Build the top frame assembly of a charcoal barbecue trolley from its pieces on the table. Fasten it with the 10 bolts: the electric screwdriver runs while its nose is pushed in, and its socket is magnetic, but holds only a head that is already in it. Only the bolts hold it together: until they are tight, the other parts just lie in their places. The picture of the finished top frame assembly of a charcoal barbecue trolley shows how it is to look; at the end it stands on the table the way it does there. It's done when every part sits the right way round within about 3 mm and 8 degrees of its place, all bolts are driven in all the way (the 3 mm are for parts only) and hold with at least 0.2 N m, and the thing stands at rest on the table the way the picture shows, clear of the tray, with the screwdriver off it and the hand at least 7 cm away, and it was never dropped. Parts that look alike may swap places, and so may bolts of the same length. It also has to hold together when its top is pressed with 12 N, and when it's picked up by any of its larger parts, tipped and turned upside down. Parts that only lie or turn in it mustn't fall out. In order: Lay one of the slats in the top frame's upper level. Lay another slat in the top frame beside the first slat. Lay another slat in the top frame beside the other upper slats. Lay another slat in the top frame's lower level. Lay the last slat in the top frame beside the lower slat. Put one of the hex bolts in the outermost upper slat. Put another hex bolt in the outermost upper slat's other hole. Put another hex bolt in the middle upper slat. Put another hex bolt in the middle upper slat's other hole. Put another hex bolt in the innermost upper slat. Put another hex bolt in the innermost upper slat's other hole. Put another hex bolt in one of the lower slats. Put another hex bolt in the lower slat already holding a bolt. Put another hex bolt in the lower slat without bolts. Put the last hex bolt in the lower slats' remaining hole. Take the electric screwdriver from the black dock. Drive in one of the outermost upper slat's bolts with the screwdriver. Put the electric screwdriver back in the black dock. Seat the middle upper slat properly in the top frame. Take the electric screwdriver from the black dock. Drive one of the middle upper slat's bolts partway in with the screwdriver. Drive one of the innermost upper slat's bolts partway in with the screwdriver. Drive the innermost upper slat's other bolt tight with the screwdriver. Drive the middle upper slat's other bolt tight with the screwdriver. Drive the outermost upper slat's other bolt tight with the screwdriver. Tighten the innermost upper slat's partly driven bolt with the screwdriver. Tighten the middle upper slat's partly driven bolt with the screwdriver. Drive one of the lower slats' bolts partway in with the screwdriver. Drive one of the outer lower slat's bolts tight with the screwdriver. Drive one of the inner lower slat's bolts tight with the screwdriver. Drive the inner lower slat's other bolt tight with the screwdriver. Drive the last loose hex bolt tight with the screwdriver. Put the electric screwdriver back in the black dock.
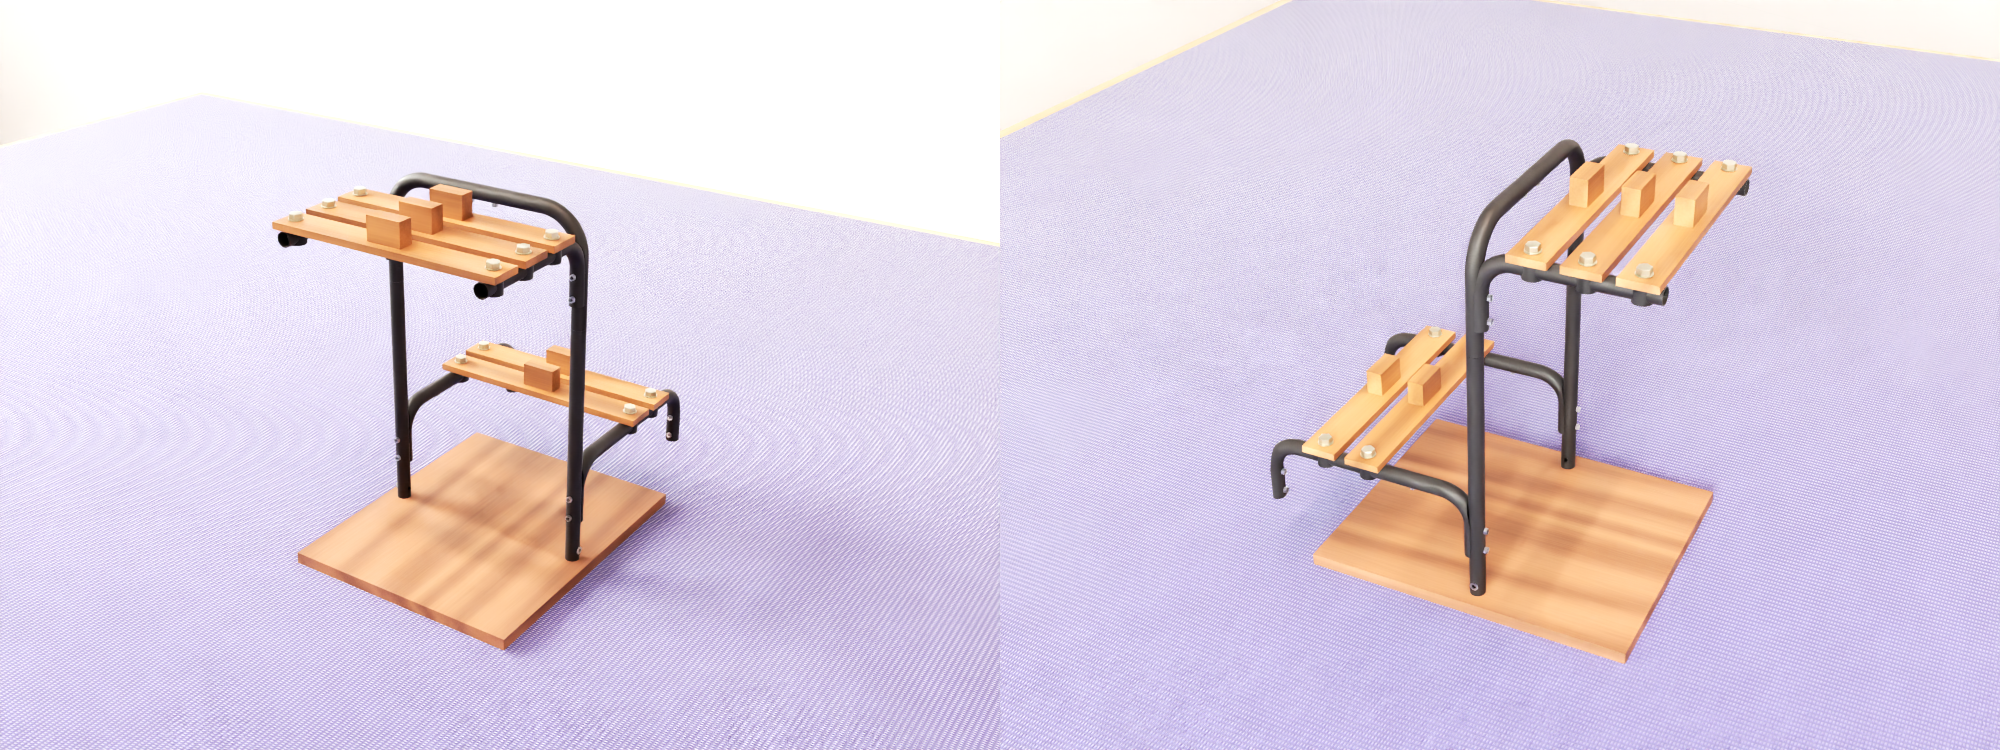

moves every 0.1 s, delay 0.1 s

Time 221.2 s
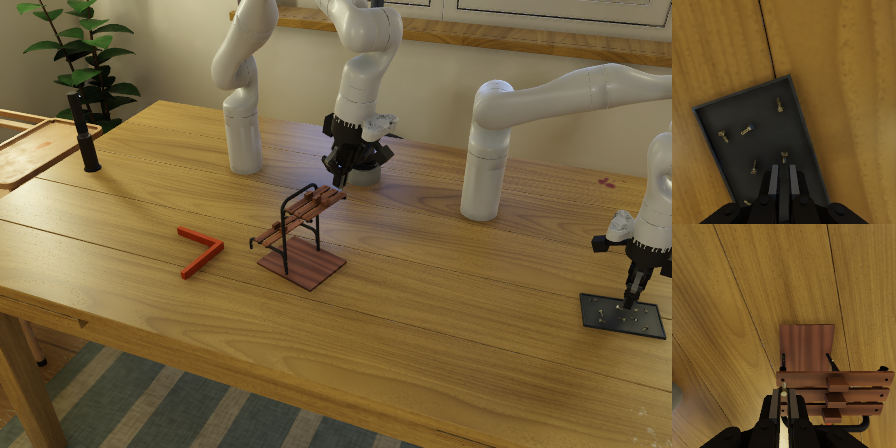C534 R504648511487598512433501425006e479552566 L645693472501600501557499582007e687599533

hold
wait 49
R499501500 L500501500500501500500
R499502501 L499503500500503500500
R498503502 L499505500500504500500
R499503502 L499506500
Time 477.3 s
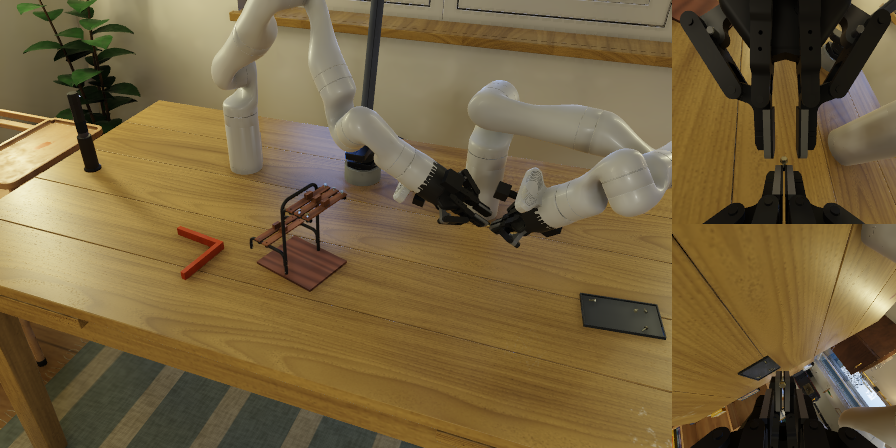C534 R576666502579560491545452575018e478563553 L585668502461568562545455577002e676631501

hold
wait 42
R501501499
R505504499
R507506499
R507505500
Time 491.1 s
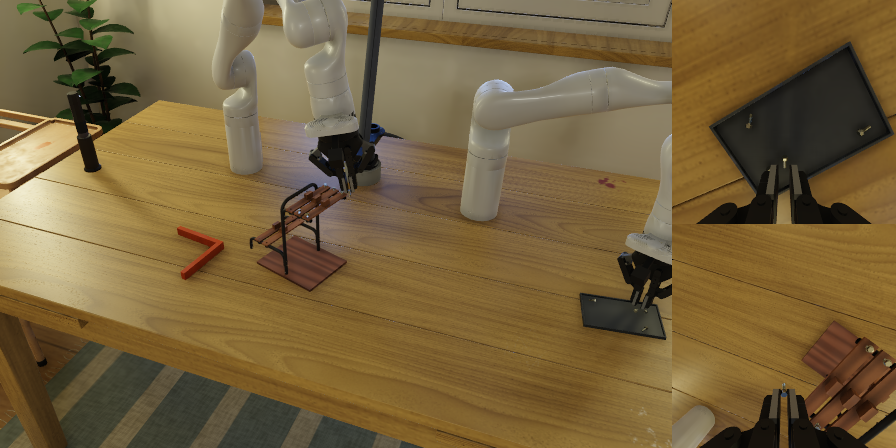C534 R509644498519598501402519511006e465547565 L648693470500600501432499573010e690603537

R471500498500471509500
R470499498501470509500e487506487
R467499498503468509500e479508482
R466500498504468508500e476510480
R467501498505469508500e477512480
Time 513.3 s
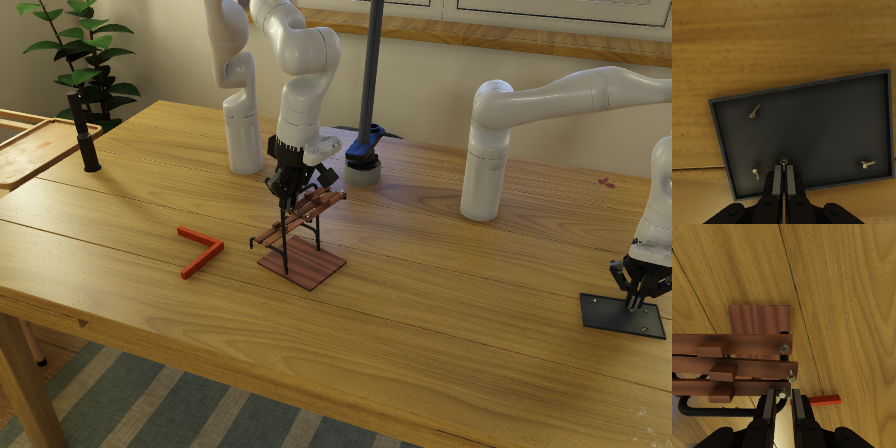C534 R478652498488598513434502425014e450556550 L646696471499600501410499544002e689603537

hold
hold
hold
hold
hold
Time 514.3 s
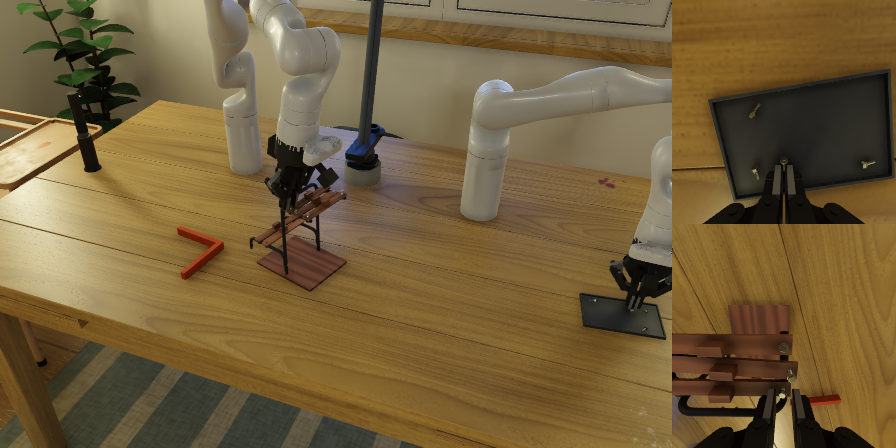C534 R478652498488598513434502425014e450556550 L646696471499600501410499544002e689603537

hold
hold
hold
hold
hold
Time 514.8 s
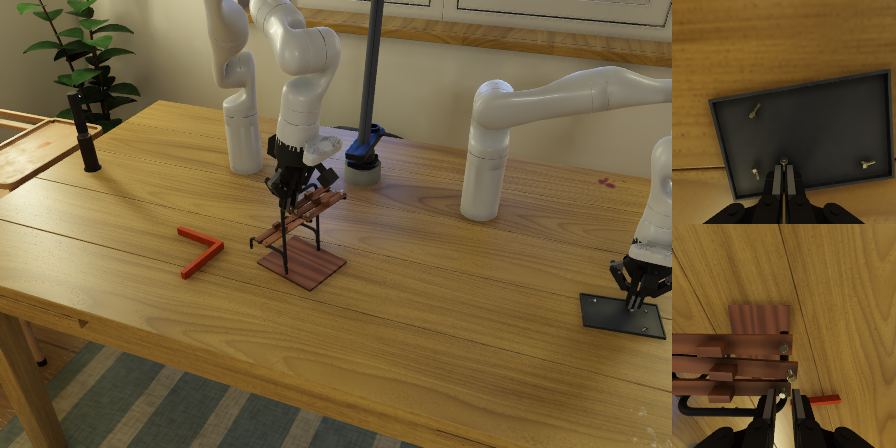C534 R478652498488598513434502425014e450556550 L646696471499600501410499544002e689603537

hold
hold
hold
hold
hold
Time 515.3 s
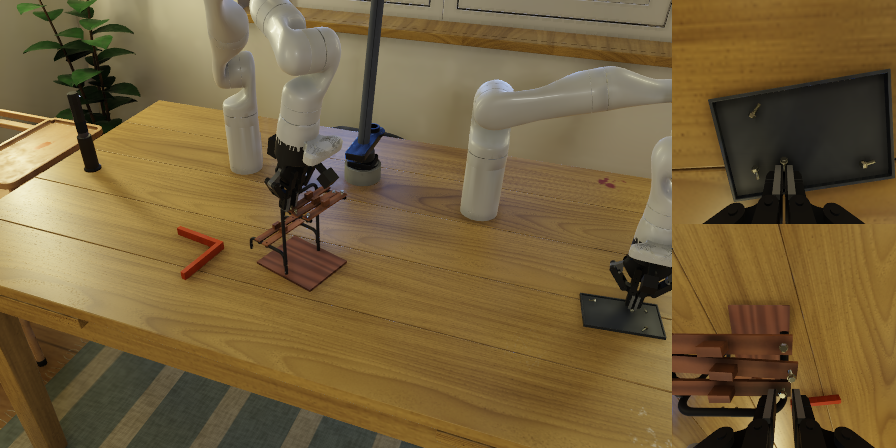C534 R478652498488598513434502425014e450556550 L646696471499600501410499544002e689603537

hold
hold
hold
hold
hold
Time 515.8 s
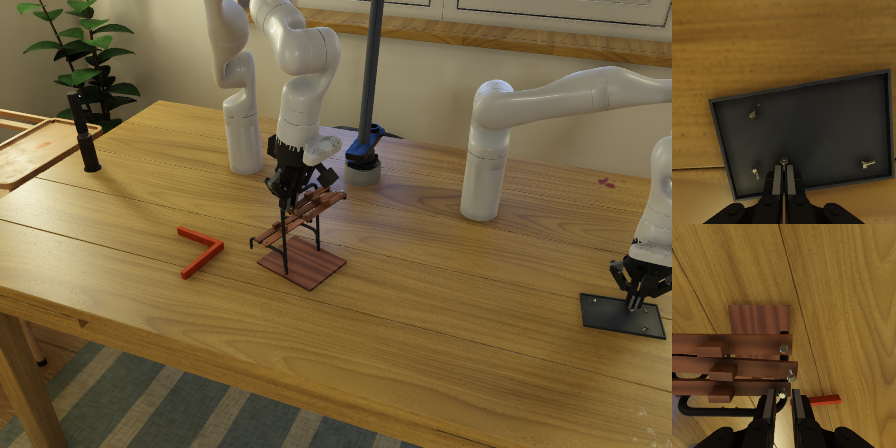C534 R478652498488598513434502425014e450556550 L646696471499600501410499544002e689603537

hold
hold
hold
hold
L500500500
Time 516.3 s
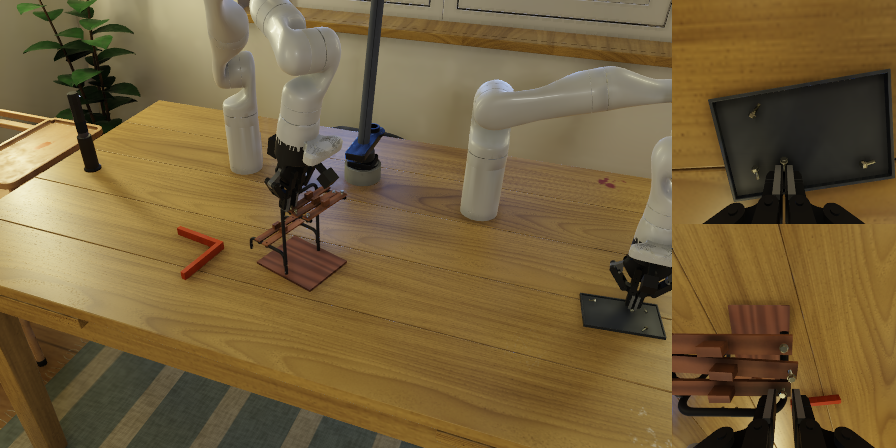C534 R478652498488598513434502425014e450556550 L646696471499600501410499544002e689603537

R501496500 L500495500
R503489499500501500500 L499489500
R510482498498506499500 L495480502501503501500
R517479498497513497500 L489475505503507503500
R524485500496521495500e513493511 L479476509506514505500
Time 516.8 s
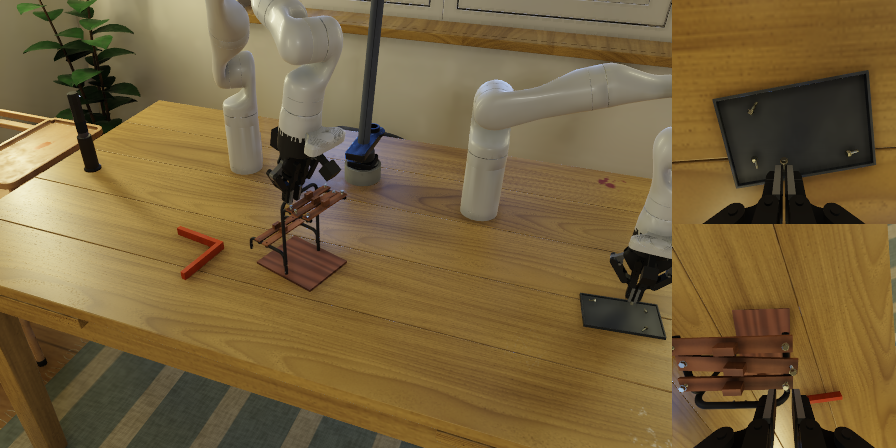C534 R481647497490599512429502430014e451555551 L645690472498600502411498546002e689600538

R529494501496528494504e521490517 L469482514509520508500
R532499503496531493500e525490519 L462487518511524510500
R532499502497532493500e524490520 L458489519511526512500
R531498501498532492500e520491519 L457490519510527514500
R530499502499531492500 L459490519509526515500
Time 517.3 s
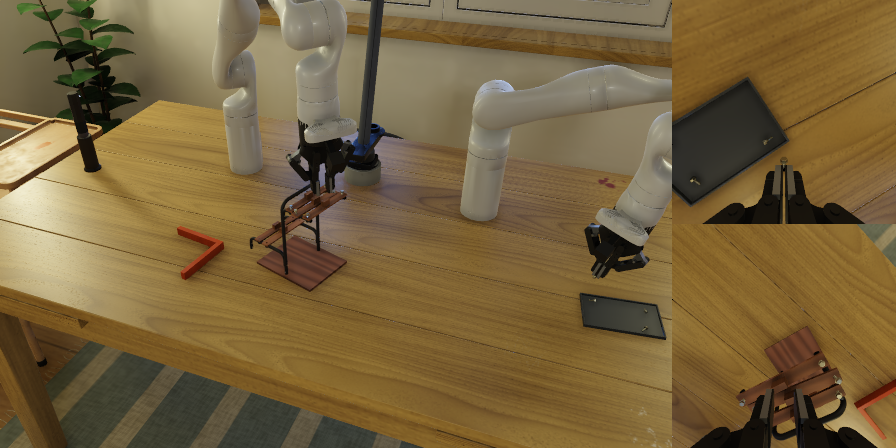C534 R496644498505600508405507470018e461550559 L629682480488598518434478572002e686599530

R528499502500530492500 L461490518509524515500e496522473
R529500502501529491500 L461490517508523515500
R529501502503529491500 L461490518507523517500
R529501502504529491500 L460490518507523519500
R531502503506529490500 L459490518506522520500
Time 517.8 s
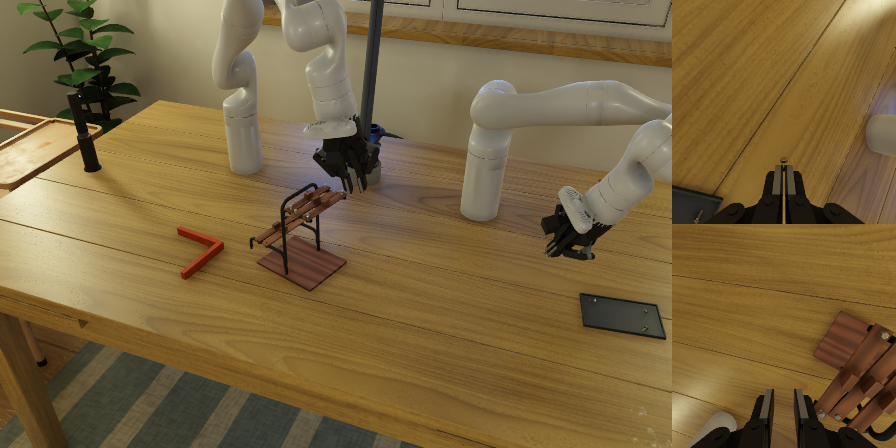C534 R512644498523597501406522526018e465547564 L609675491475589539481456588002e684609517

R532504503507530489500 L457490518505522521500
R532506503509532489500 L459490518504521522500
R534506503510533488500 L463491517504519521500
R535508503512533487500 L472493513503513517500e490532482
R535510503514533486500 L481495508502508511500
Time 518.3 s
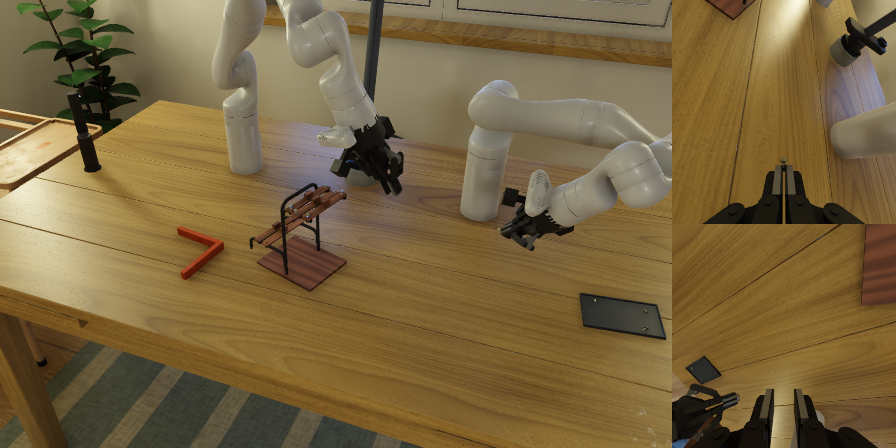C534 R531646499543590496448529580018e467546567 L588669501463572559537452580002e678625504

R536512503516532486500 L491497504501504506500
R537514504518531486500
R537515504519530485500e508508493 L500500500
R536515504520529484500
R534515503521527485500
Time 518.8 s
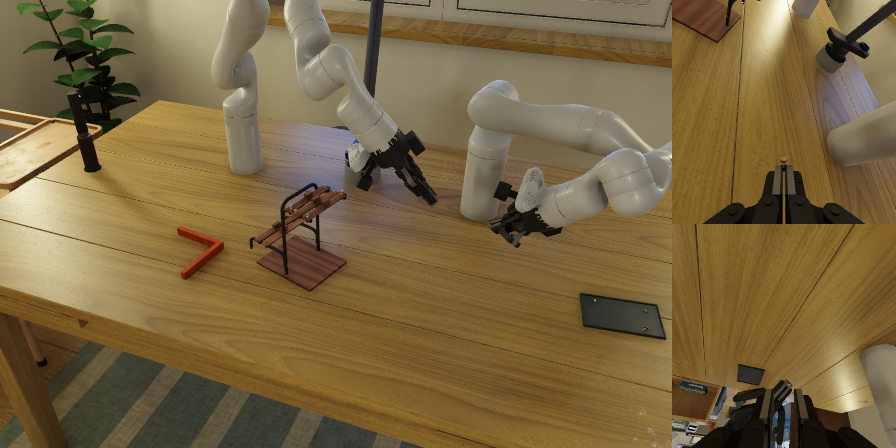C534 R550653500562578493508503600018e471549566 L585668502461568562544455577002e676631501

R532515504521524485500 L500500500
R532514503521522485500
R533515502521520486500
R531515502517516488500
R527515501510510492500
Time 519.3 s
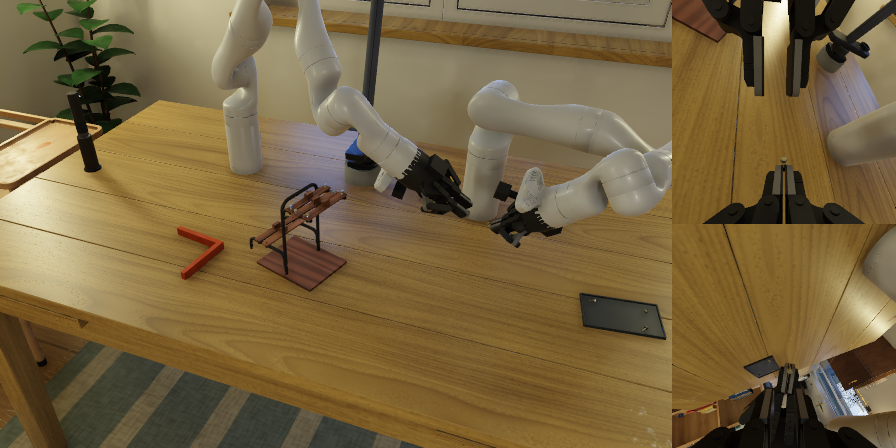C534 R567661502577564491543460581018e473556557 L585668502461568562544455577002e676631501

R521512499505504496500
R516509499502501498500
R510506499
hold
hold
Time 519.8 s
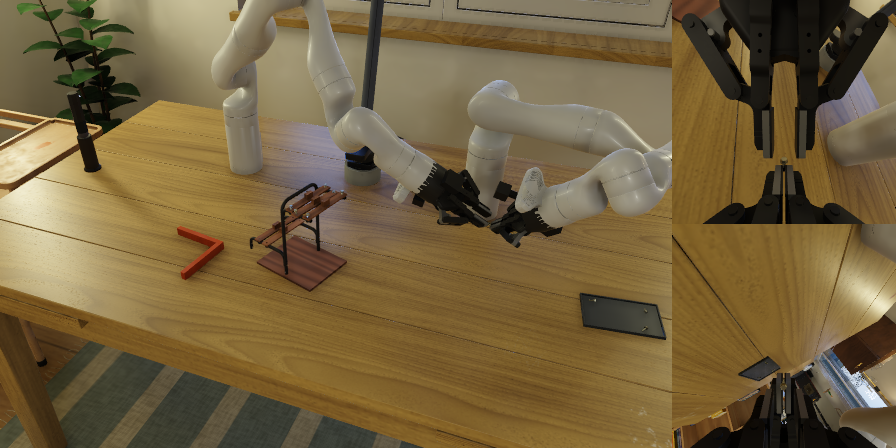C534 R576667501579560491545452575018e477563552 L585668502461568562544455577002e676631501

hold
hold
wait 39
R503501500
R506504499
R507505500
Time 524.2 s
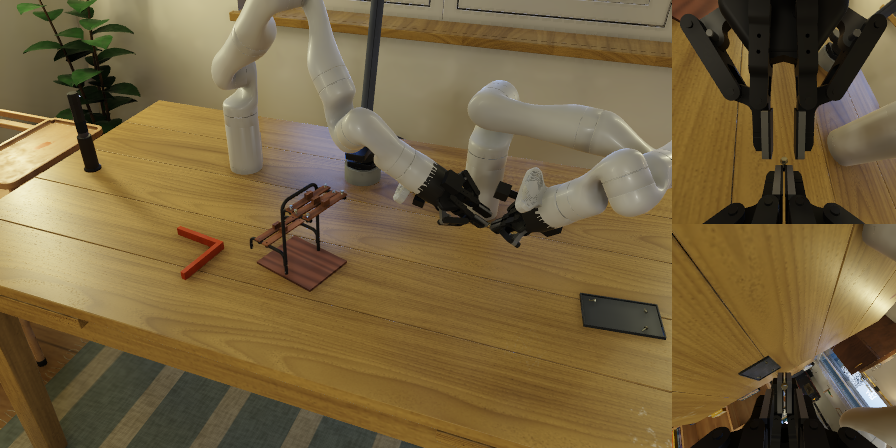C534 R576667501579560490545452575018e477564552 L585668502461568562544455577002e676631501

R505504500
R504502499
hold
hold
hold
